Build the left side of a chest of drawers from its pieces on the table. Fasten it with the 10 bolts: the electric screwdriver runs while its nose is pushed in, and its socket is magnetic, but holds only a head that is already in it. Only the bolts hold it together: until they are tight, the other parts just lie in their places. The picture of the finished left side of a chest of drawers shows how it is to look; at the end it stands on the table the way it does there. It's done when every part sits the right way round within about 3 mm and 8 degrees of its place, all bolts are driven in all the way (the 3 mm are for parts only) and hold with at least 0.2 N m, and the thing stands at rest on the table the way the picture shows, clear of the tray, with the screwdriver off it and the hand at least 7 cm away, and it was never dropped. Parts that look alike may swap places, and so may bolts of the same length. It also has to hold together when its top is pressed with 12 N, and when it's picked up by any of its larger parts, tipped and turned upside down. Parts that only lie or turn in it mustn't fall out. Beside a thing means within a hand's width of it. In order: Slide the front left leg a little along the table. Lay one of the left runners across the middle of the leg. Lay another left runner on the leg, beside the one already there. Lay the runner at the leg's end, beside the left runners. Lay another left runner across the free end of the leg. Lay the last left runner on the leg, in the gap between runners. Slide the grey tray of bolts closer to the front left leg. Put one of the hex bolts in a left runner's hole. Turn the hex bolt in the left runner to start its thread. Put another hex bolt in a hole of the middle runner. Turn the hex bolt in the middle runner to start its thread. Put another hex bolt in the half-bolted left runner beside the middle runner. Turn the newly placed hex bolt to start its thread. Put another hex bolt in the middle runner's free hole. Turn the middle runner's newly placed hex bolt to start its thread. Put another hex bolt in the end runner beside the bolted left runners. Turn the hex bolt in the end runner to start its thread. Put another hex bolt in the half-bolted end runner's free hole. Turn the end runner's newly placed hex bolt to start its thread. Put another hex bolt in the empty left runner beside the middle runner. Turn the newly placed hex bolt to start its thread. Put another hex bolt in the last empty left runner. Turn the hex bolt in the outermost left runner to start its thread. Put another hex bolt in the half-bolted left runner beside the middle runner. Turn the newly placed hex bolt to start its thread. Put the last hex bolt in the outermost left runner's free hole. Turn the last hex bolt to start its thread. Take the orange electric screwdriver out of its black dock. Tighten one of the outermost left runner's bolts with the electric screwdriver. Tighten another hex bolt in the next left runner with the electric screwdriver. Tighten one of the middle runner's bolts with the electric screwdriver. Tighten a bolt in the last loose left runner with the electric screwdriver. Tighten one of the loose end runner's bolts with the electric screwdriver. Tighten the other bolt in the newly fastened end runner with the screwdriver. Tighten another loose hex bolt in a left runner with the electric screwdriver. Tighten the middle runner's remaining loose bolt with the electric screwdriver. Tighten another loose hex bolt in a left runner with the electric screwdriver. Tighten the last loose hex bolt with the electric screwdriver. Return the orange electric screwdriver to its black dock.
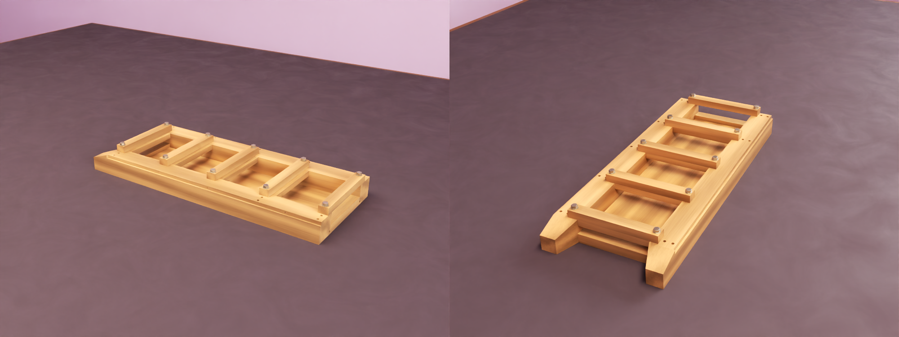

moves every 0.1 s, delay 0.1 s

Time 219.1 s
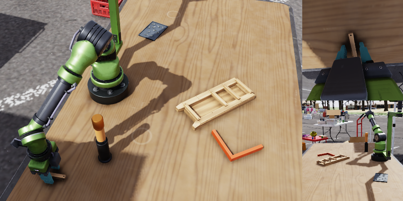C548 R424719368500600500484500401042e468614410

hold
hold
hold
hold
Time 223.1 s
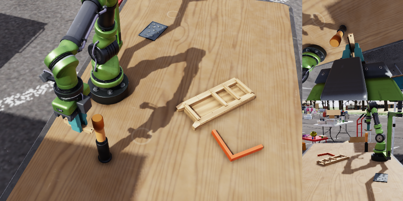C548 R461660375501600497457498410015e474591453

R548496517500505499500
R546498518500506499500
R546499519500506499500
R547499521500505499500
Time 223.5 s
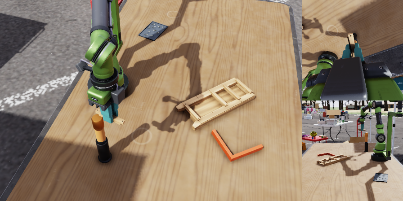C548 R482659383502600497449498414015e466589460

R547500523500505499500
R547500523500506499500
R546500525500506499500
R545500528500505499500
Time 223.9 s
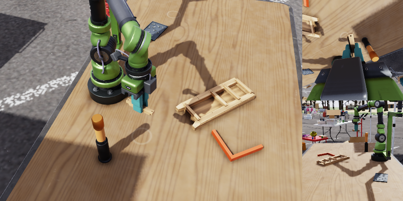C548 R503659393502600496442498418015e463588462

R543500529500505499500
R542500529500506499500
R542500530500506499500
R541500531500505499500
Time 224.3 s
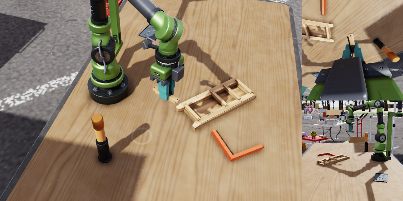C548 R522659405503600495436498423015e466588463

R539502531500505499500
R538505532500505499500
R538507533500505499500
R537508534500505499500
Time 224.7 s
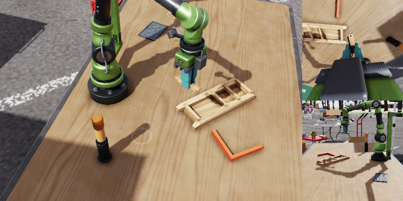C548 R539661419503600494430498429015e473589465

R535512533500505499500e522504512
R532517531500505499500
R528524527500505498500
R524531522500506498500
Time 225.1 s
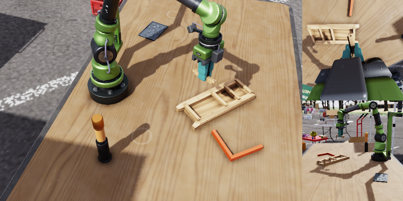C548 R552667431503600494425498433015e481591469

R518538518500506499500
R512543514500505499500
R509547510500505499500
R507549507500505499500
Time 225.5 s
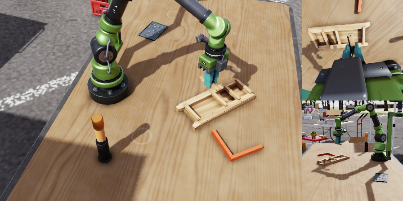C548 R560687439504600493419499441015e494596474

R505548504500505499500
R503545502499504499500
R501537502499503499500
R500528501500502499500
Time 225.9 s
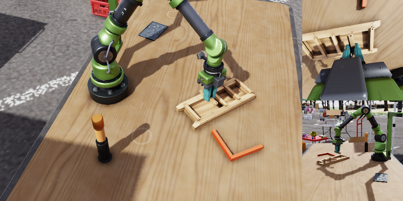C548 R561706440505600492416500446015e505602476

R500518501
R500510500500501500500
R500504501
hold
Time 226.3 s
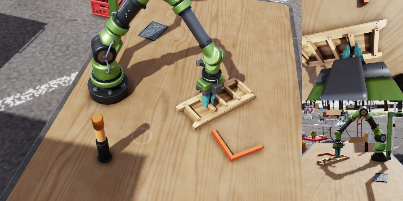C548 R561712441505600492415500448015e508604475

hold
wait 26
R500501499
R499502499
R498503500
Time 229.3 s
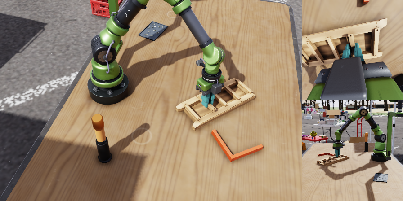C548 R561712441505600492415500448015e508604475

R498504501
R498504502501500501500
R499503502503500502500
R500503501505500503500
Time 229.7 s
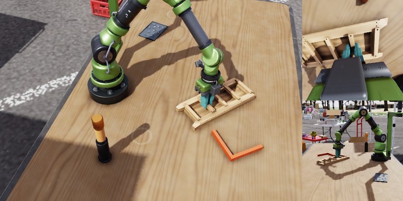C548 R560713441504600493415500448015e509604475

R499504500505500503500
R500503500504500502500
R500502500
R500502500
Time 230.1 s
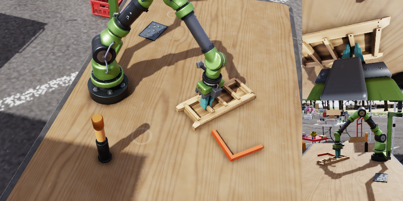C548 R560715441500600500415500448015e511606472

hold
hold
hold
Re499499496
hold
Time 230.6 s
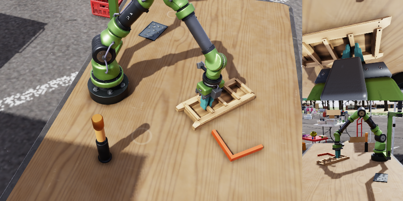C548 R560715441500600500415500448015e511606471

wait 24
R500500500500500500515
R500500500500500500511
hold
hold
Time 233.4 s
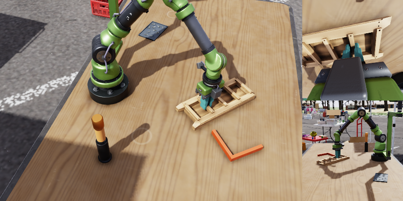C548 R560715441500600500415500448025e510606471

hold
hold
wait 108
R500499500
R500496500
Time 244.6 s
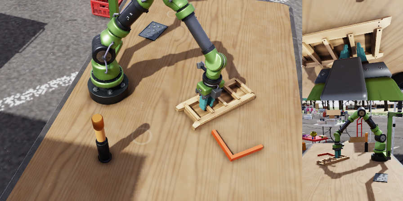C548 R560715441500600500415500448026e510606471

R500491501
R501487501500499500500
R499483504500497500540
R497479511500494500540
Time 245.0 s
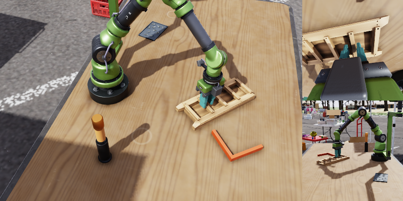C548 R560711442500600500415500447026e507603472

R494478520500490500540
R491481527500485500540
R488487536500482501540
R486493542500481501540
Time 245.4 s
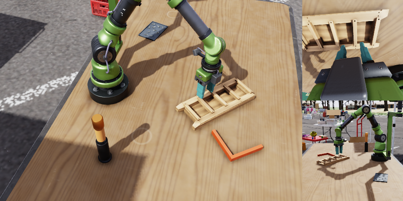C548 R557702451501600500426500432059e498597474

R484496545500481500528
R483498545500481500500
R482499546500480500500
R482499547500480500500
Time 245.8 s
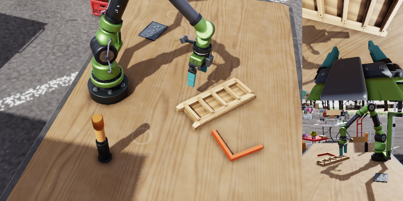C548 R551700471500600500449500414094e489594477

R483498548500480500500
R483499547501480501500
R483500546501481501500
R483500545500481500500
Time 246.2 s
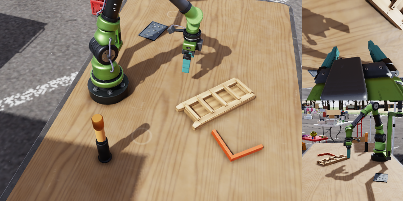C548 R543700492500600500478500402094e484593480

R483500546500480500500
R482500547501480500500
R482500546501480500500e502502507
R483500545500480500500
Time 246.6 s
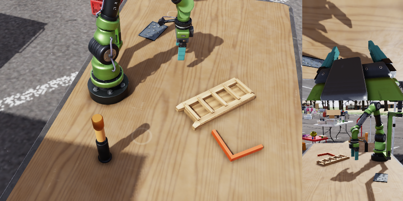C548 R536700512500600500508500400094e483593484

R482499545500481500500e506504509
R480499546500481500500
R480499546501481500500e508506511
R480500546501480501500
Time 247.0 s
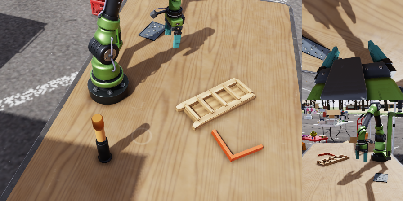C548 R528699532501600500537499407094e486595489

R480500544500480501500e512509514
R479500544500480500500
R480500544501481500500e515512516
R480500545501480500500e518515517
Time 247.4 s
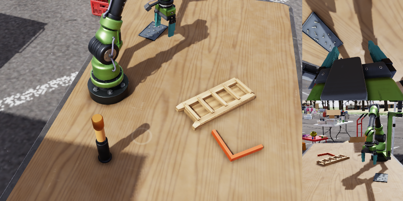C548 R519699552500600500563500423094e491600496

R482501545500480500500e520519519
R481502546500480500500e518522523
R482502542501482500500e516523523
R484503537501484500500e514523521
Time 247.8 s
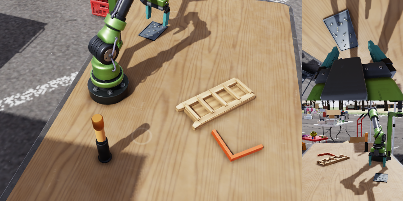C548 R511700572500600500583500445094e499609505

R488503529501488500500e511520517
R491503520500492500500
R495502511500495500500
R498501504e503504502
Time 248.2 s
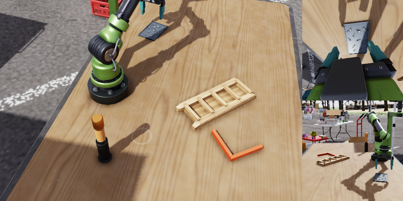C548 R507701583500600500591500459094e501616511

hold
hold
hold
hold
hold
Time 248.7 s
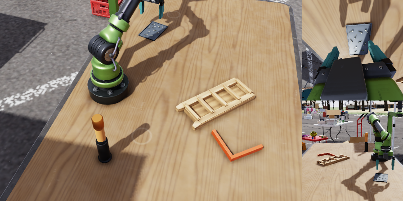C548 R506701584500600500592500460094e502616511

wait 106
R500500500500501500460
R501501498500504500460
R501502494500509500460e506500495
R501504491500516500500
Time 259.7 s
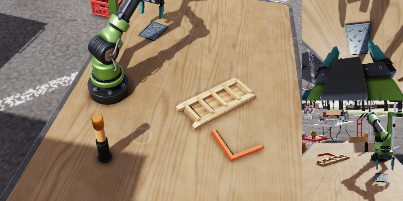C548 R507702583500600500589500454087e503616510

R500506488500521500460
R501506484500526500460
R500507482500529500460
R501507482500529500465e499492490
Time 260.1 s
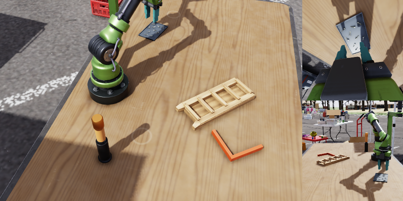C548 R507704576500600500565500424030e502612506

R501507483500529500500
R500507483500530501500
R500506483500530500500
R500505482500530500500
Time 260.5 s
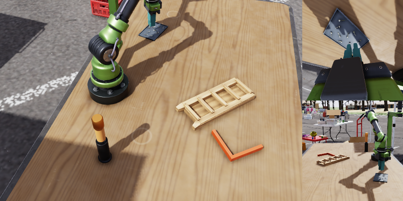C548 R507707569500600500526500403008e501609503

R499504482500530500500
R500504482500530500500
R499506484500529501500
R499508485500528501500
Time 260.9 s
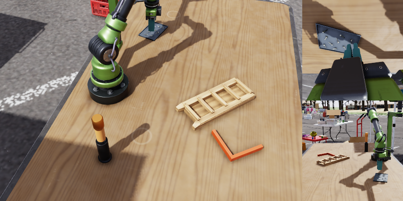C548 R506710561500600501481501402008e498605500

R500510487500525500500
R500512491500520500500
R500511495500514500500
R500508498499508500500
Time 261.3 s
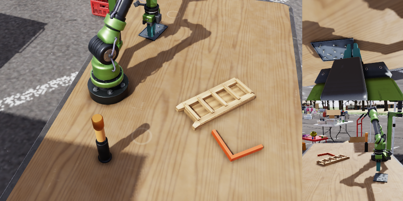C548 R506714557500600501452501412008e496604500

R499505500499504500500
R499502500500501500500
R500501500
hold
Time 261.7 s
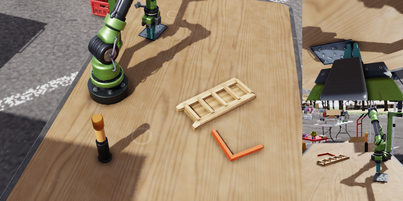C548 R506716557500600500449500414008e496605501

hold
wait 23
R500502500
R500504500
R500506499
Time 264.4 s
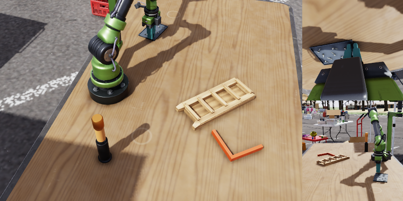C548 R506717557500600500449500414008e497605501

R500506499
R501505500
R501504500
hold
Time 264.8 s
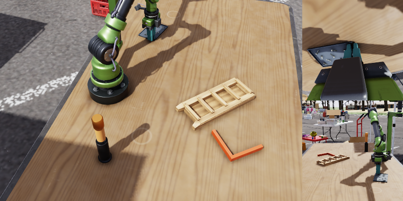C548 R506719557500600500449500414008e497606502

hold
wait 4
Re494498503
hold
hold
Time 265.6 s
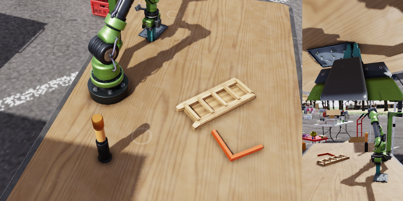C548 R506719557500600500449500414008e496606503

hold
R500500500500500500492
hold
hold
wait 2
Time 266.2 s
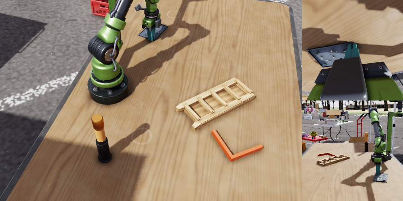C548 R506719557500600500449500414003e496606503

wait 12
R499499500
R499499500499500500500e504501498
R499498500
R500497500498500500500e504501498
